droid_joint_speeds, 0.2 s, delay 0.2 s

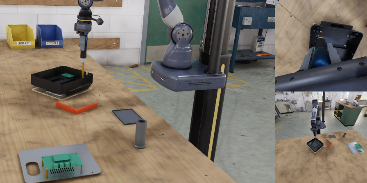R joints 15 36 83 0 61 15, 517 -121 220, 1 0 -100, 50 86 0, 35. Torso joints 519. Base. Camera 1029 1664 664, -39 -86 -33, -92 39 8

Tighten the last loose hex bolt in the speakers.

[0.00, 0.01, -0.01, 0.00, -0.01, 0.00, 1.00, 0.000, 0.000, 0.000, 0.00]
